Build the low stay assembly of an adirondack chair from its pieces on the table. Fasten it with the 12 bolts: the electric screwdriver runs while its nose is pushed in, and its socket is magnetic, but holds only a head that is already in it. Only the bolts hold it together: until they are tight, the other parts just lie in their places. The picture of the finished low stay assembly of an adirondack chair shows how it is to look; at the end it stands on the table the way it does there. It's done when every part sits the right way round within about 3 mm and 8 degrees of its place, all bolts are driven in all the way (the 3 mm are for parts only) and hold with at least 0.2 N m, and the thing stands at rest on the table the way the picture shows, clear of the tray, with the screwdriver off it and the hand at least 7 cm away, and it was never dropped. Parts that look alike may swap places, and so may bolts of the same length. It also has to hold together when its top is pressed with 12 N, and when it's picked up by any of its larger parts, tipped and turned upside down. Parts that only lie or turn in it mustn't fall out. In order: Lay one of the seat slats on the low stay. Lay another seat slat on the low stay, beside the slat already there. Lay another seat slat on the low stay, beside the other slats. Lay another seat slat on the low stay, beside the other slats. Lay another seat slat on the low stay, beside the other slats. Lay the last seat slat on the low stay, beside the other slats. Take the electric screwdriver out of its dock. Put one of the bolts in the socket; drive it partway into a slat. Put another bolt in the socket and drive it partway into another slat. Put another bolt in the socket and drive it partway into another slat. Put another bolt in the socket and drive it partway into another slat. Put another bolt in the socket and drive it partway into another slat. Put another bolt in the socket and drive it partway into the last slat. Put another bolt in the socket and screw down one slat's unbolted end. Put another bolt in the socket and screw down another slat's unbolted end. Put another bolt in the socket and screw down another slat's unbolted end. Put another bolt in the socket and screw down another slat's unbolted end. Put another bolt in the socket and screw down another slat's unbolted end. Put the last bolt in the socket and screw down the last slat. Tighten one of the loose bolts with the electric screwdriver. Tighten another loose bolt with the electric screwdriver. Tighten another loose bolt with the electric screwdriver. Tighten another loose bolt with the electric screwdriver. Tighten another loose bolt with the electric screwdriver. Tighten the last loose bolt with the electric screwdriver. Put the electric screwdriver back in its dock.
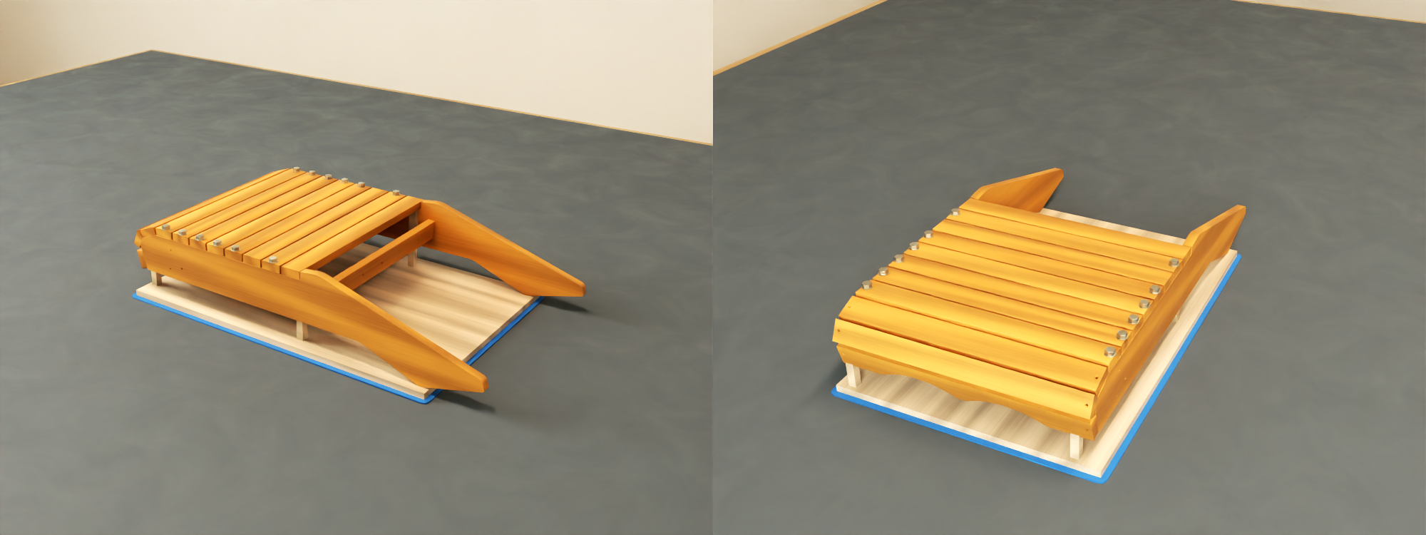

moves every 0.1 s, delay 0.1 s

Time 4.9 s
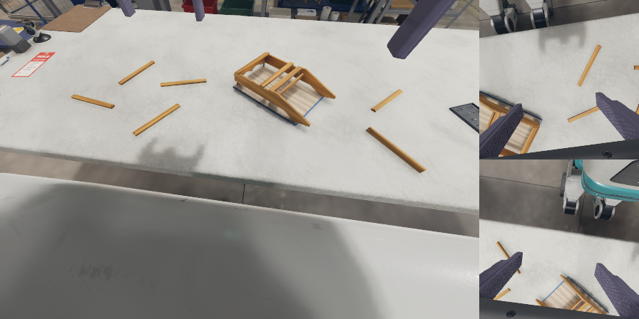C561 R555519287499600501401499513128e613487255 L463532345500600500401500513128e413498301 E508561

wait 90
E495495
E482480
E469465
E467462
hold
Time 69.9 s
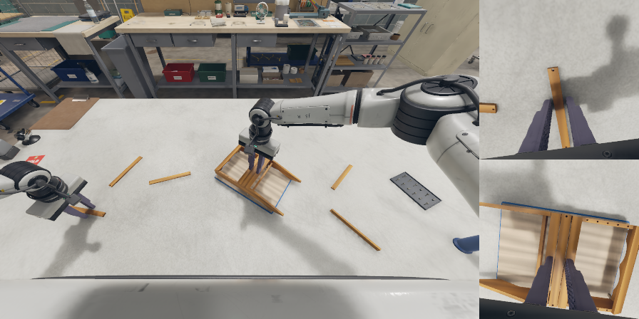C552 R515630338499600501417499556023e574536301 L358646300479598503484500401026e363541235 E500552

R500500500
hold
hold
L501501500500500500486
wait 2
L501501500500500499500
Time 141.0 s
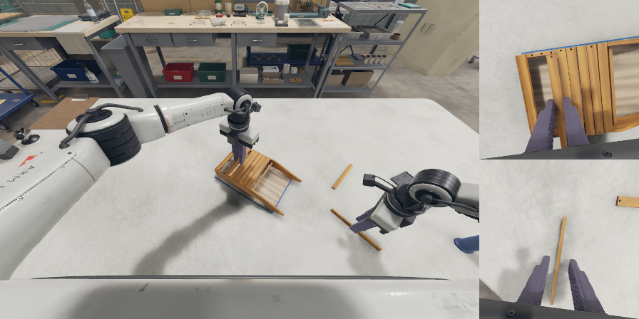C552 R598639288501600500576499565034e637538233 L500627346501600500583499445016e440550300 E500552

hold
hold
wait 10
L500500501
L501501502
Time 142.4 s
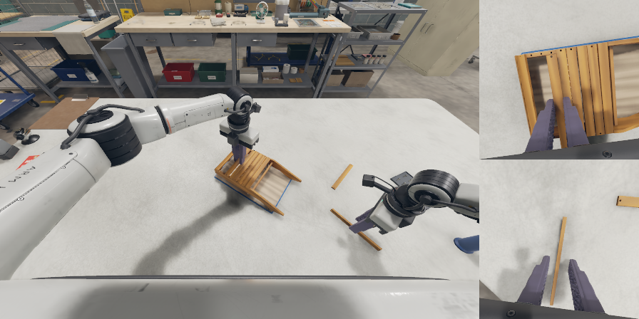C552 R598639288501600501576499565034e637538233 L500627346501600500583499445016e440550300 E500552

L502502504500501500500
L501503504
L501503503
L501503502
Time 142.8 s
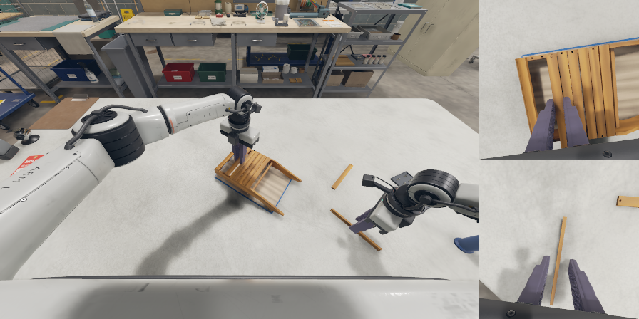C552 R598639288501600501576499565034e637538233 L500628347501600500583499444016e442550300 E500552

L501503501
L500502501
L500502501
hold
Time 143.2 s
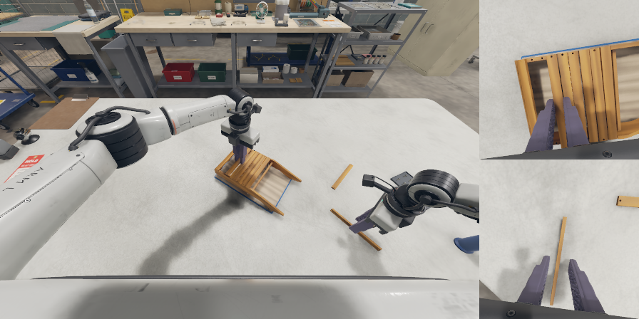C552 R598639288501600501576499565034e637538233 L500629348501600500583499444016e443551300 E500552

L500501500
L500501500
L500502500
hold
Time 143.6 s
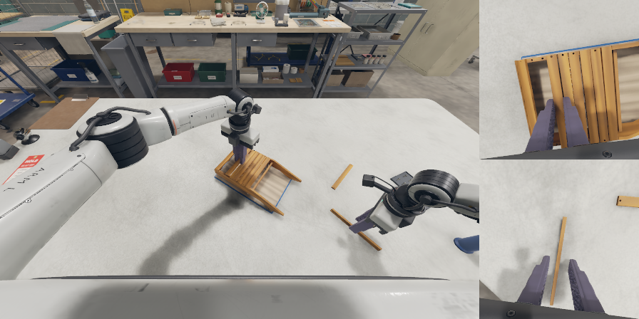C552 R598639288501600501576499565034e637538233 L500629348501600500583499444016e444551300 E500552

L500501500
L500502500
hold
L500500500
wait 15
L500499500
hold
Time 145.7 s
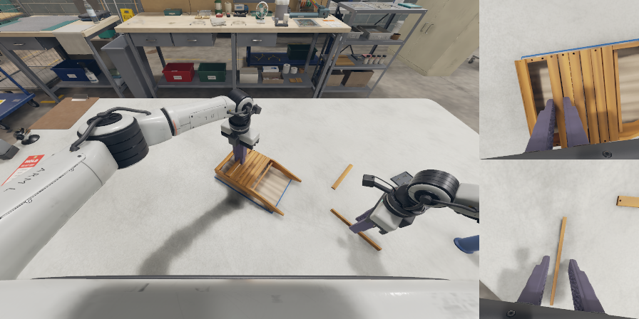C552 R598639288501600501576499565034e637538233 L500630348501600500583499444016e444551300 E500552

L501499499
hold
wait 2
L499501500
L500502500
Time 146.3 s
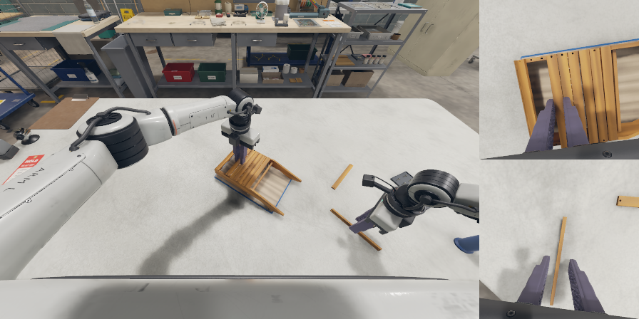C552 R598639288501600501576499565034e637538233 L501629348501600500583499444016e443551300 E500552

L500502500
L500500500
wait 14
L500500500500500500514
L500500500500500500507
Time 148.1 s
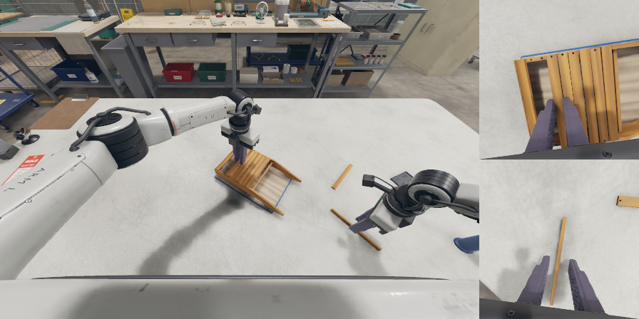C552 R598639288501600501576499565034e637538233 L500630348501600500583499444016e443551300 E500552

hold
hold
hold
hold
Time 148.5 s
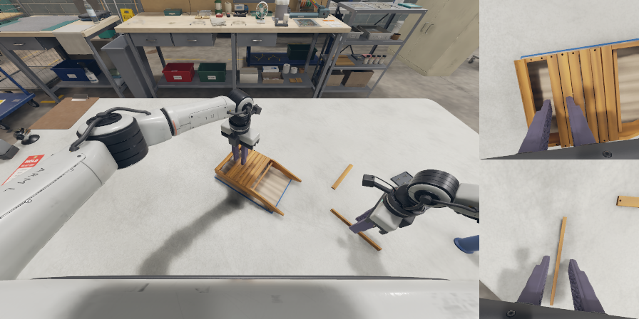C552 R598639288501600501576499565034e637538233 L500630348501600500583499444023e443551300 E500552

hold
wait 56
R500500504
R499500509
R499504510
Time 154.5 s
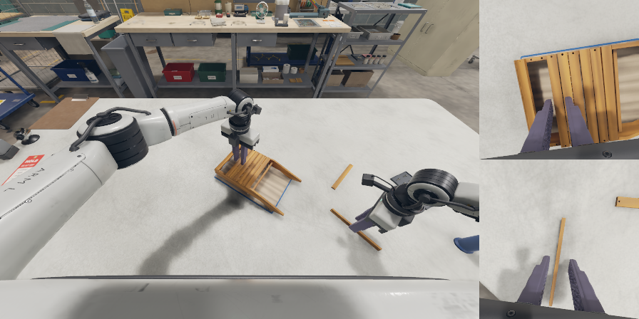C552 R597639289501600501576499565034e637538233 L500630348501600500583499444023e443551300 E500552

R500508508
R500510505
R501510502
R502506502
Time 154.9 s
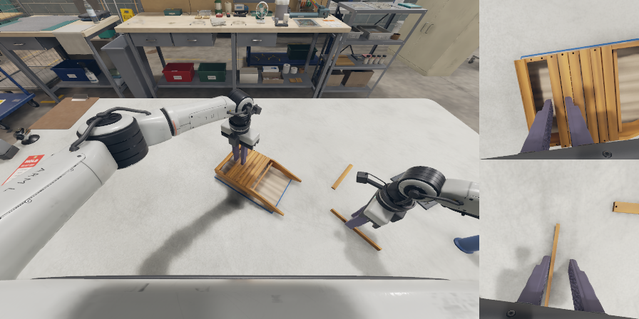C552 R597643292501600500576499565034e636541237 L500630348501600500583499444023e443551300 E500552

R502500502
R502497502
R503497502
R503497503
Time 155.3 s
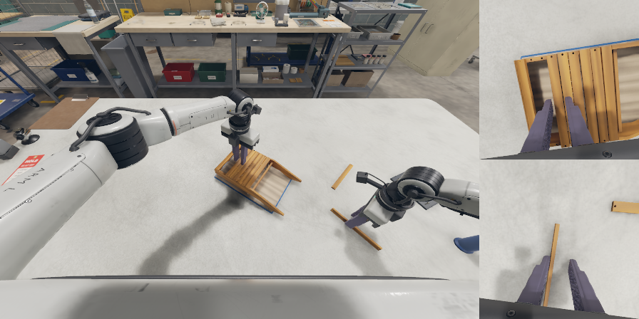C552 R598643293501600500576499565034e636541237 L500630348501600500583499444023e443551300 E500552

R503497503
R502496502
R502495501
R500494500
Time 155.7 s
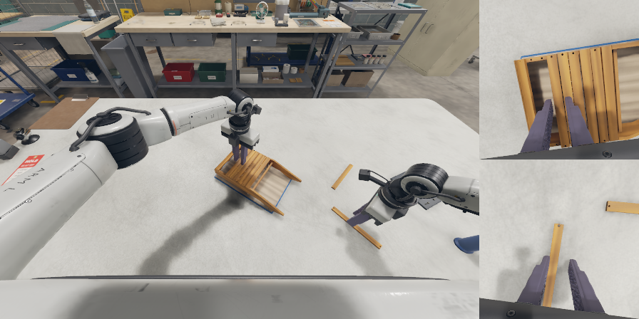C552 R599641294501600501576499565034e636541237 L500630348501600500583499444023e443551300 E500552

R498494498
R497496497
R496499497
R496500497
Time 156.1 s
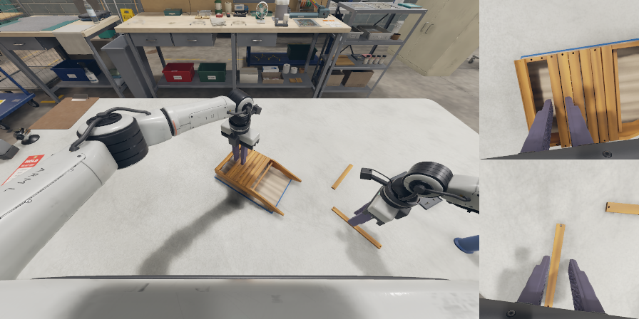C552 R599639293501600501576499565034e637540236 L500630348501600500583499444023e443551300 E500552

hold
hold
hold
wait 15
R499501500499500499492
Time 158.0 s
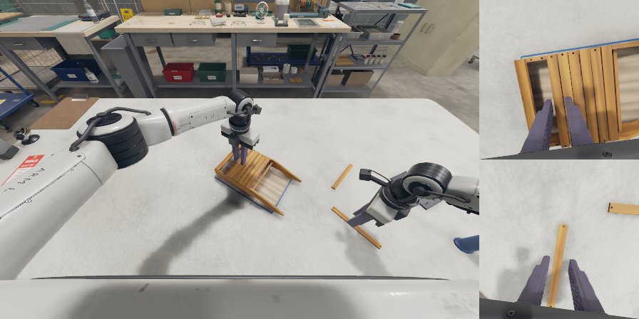C552 R598639293501600501576499565034e637540236 L500630348501600500583499444023e443551300 E500552

R499503499496500497500
R499505499494500496500
R499506500494500495500
R499507500494500494500
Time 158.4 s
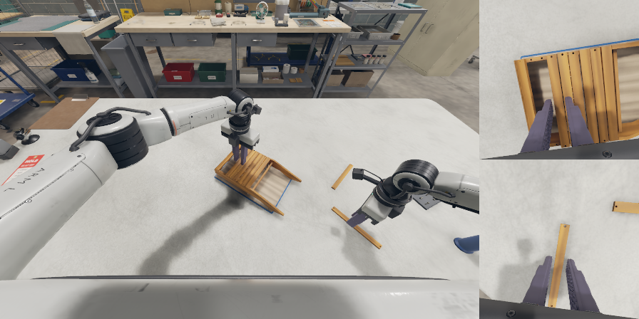C552 R597641292505600494576500565026e636542240 L500630348501600500583499444023e443551300 E500552

R499507500494500494500
R500507501495500495500
R500506501496500497500
R499504500497500498500
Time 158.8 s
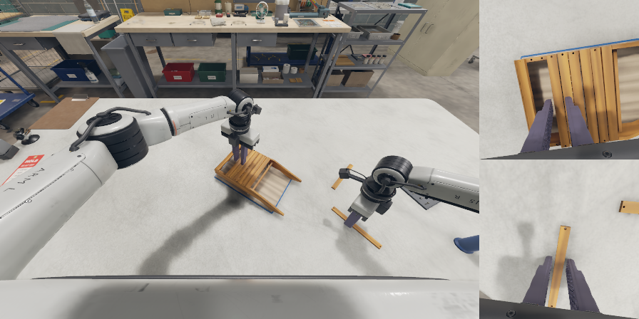C552 R597644293513598486576499565026e633547248 L500630348501600500583499444023e443551300 E500552

R500503500
hold
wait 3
R500501501500500500486
hold
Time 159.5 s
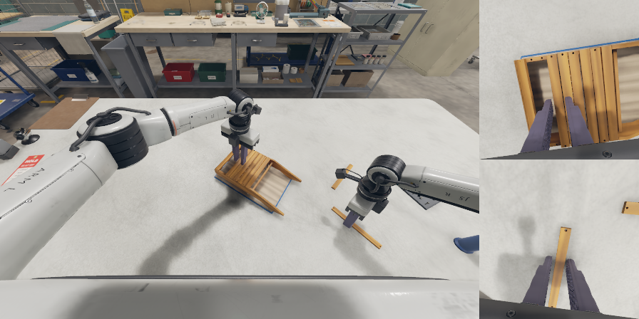C552 R597645293514598484576499565026e632548250 L500630348501600500583499444023e443551300 E500552

hold
R500501500
R500500500
hold
